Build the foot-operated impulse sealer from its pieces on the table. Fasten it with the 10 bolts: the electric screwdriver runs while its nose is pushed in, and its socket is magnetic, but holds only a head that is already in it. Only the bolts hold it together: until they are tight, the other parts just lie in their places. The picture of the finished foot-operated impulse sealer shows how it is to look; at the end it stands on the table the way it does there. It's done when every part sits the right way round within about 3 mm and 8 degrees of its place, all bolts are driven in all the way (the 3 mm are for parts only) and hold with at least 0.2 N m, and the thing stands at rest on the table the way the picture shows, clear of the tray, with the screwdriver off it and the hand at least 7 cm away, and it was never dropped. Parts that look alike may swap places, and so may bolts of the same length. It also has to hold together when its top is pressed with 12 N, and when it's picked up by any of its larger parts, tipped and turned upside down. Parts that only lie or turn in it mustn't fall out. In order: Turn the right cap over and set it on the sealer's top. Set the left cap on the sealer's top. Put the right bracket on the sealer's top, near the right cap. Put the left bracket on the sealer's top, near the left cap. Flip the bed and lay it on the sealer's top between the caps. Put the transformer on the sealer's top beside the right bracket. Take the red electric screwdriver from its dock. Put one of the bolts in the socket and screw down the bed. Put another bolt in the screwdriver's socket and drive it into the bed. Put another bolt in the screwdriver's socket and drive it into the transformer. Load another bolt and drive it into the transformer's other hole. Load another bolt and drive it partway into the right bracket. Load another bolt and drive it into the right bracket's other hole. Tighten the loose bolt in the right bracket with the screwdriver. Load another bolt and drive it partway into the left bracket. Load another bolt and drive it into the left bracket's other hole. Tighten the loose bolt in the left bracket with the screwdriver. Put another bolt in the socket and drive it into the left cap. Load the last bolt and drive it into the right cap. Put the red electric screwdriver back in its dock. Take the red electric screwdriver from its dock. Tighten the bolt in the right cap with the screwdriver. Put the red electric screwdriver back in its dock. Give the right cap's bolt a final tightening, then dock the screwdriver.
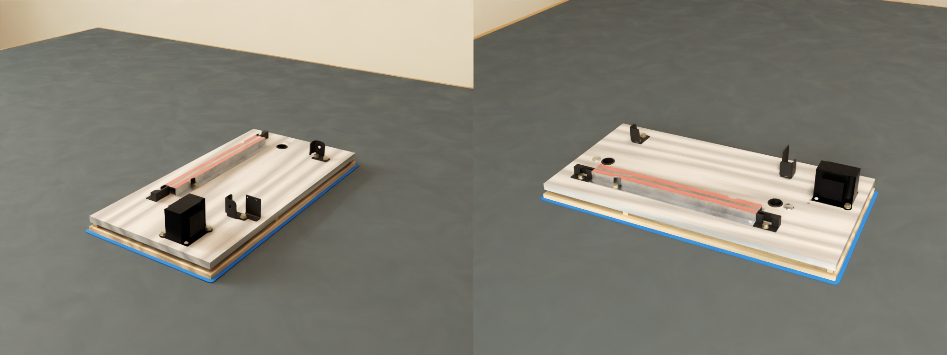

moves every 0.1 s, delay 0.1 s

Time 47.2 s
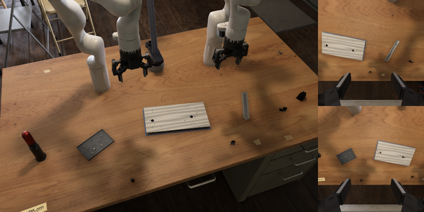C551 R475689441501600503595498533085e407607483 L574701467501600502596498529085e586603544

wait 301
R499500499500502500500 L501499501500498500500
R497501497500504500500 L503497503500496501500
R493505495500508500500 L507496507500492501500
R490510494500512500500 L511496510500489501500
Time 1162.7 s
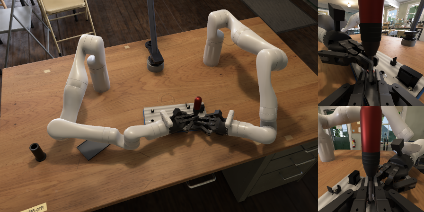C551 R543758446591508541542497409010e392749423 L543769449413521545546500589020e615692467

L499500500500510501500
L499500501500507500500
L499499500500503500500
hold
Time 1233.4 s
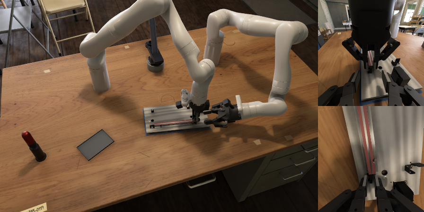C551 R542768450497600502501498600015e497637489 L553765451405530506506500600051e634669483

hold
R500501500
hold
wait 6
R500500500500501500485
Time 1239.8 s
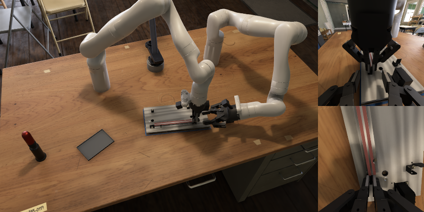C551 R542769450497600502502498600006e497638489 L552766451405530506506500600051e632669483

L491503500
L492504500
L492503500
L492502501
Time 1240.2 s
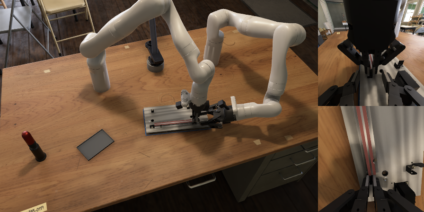C551 R542769450497600502502498600006e497638489 L548767451405530506506500600051e631669481

L492501500
L492502500
L493503501
L492503501
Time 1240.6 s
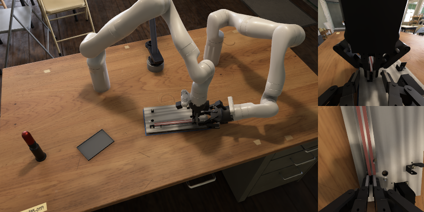C551 R542769450498600502502498600006e497638489 L545768451405530506506500600051e630670481

L490503501
L489503501
L489503502
L489503502
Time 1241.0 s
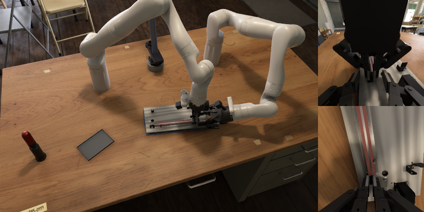C551 R542769450498600502502498600006e496638489 L545768451405530505506500600052e630670481

L489503502
hold
hold
L489503502
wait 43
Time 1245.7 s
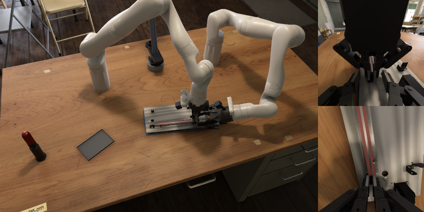C551 R542769450499600502502498600006e496637489 L544768451405530505505500600051e630670481

hold
hold
hold
hold
hold
hold
hold
R501500500
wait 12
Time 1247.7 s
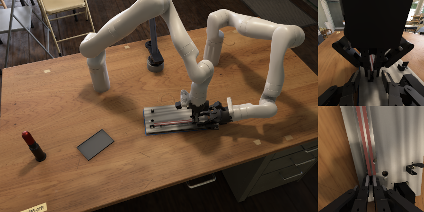C551 R542769450498600502502498600006e496637489 L544770451405530505505500600050e630671480

L495496501
R501500500500500500500 L497496501
L499495501
L501495501
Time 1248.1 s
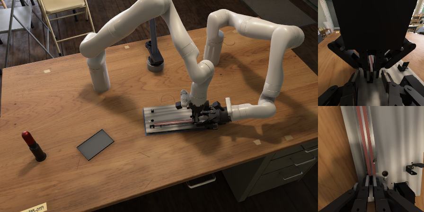C551 R542769450498600502502498600006e497638489 L543770451405531506506500600050e629671480

L503494501
L505494501
L505494501
L504494500
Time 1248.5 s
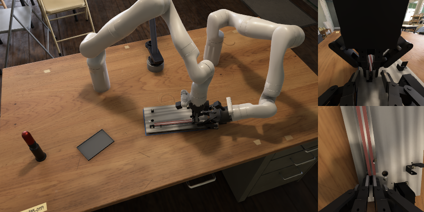C551 R542769450498600502502498600006e497638489 L544769451405530506506500600050e630671480

hold
hold
hold
hold
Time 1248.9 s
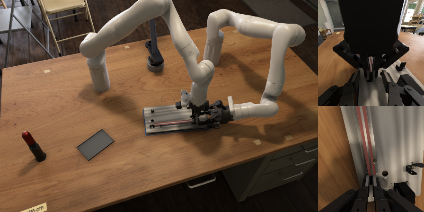C551 R542769450498600502502498600006e497638489 L545768451405530506506500600051e630670481

hold
L500501500
hold
hold
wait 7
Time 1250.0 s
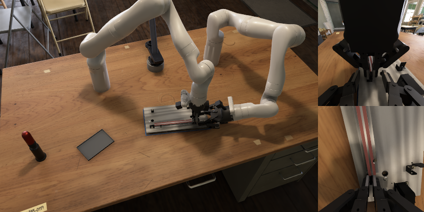C551 R542769450498600502502498600006e497638489 L545768451405530506506500600051e630670481

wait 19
L500500500500500500493
L500500500501499500500
L500499500503499499500
L500499500504499498500
L500499500504499498500
